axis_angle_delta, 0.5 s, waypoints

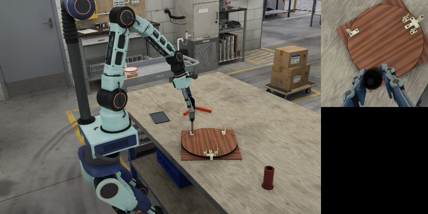R 457 4 951, 22 -21 -95, -70 -71 -1, 30. Base. Camera -314 -1274 1635, 38 83 -41, 90 -44 -6

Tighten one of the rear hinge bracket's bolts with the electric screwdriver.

position: -0.1 0.0 -0.7; gripper: 1.5
base: 0.0 0.0 0.0
